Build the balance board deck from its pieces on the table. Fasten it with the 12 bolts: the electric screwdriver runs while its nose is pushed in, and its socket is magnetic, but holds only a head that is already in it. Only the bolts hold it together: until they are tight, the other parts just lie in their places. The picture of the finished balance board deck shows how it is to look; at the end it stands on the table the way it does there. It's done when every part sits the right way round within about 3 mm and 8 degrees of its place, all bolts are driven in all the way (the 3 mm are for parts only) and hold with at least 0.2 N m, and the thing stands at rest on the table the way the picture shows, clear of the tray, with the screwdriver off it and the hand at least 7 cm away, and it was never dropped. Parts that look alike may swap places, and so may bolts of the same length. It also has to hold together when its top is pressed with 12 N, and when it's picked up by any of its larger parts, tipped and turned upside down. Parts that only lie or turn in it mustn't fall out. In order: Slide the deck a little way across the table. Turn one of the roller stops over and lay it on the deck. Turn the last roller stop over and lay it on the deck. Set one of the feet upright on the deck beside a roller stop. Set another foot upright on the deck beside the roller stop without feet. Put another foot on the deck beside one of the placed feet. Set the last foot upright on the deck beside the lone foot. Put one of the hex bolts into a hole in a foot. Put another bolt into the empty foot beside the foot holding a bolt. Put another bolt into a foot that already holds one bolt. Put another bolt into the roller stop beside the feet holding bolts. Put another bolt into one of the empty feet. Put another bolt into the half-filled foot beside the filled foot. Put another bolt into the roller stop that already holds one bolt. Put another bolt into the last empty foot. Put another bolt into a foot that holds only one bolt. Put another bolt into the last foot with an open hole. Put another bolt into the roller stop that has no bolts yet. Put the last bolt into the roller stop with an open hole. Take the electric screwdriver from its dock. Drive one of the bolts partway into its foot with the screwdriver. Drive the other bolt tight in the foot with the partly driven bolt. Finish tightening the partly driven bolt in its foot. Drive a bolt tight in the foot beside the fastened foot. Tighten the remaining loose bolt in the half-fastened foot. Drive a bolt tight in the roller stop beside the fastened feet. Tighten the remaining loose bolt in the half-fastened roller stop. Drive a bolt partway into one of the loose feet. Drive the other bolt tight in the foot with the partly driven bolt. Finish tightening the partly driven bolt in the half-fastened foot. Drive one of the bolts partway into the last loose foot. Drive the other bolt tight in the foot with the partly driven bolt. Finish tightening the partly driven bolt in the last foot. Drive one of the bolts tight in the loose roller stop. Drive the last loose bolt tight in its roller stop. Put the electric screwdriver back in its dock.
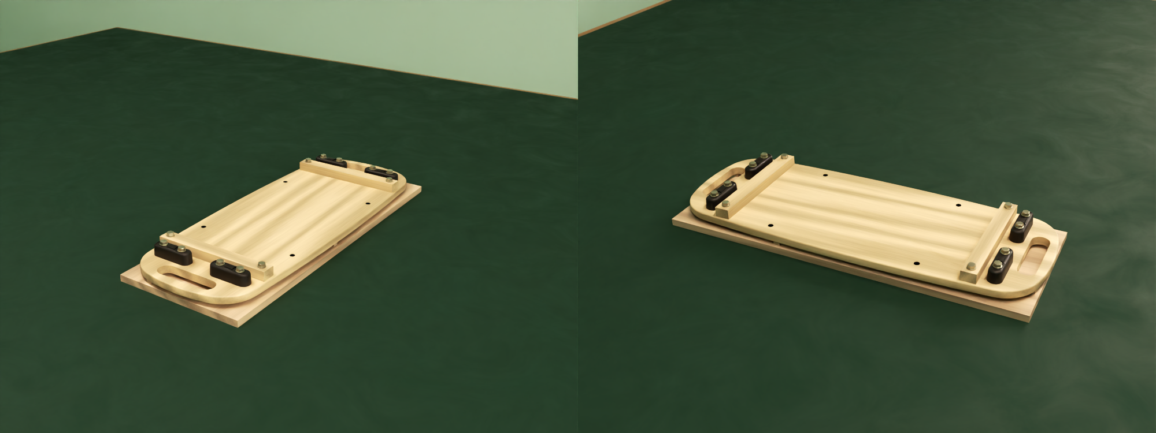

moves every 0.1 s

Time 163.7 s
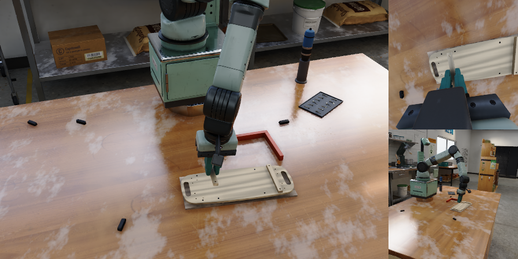C537 R513677444494598516599504514012e536555485

R475520500511500498500
R483517500508500498500
R490514500
R496510500501500500500
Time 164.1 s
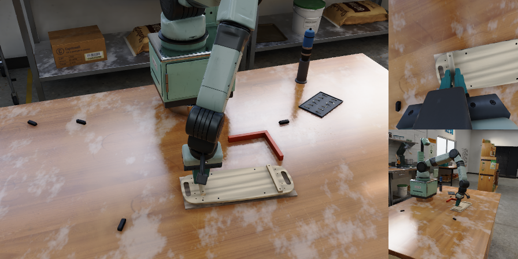C537 R507683444496597526599500515012e529564477

R500506500
R501503499
hold
hold
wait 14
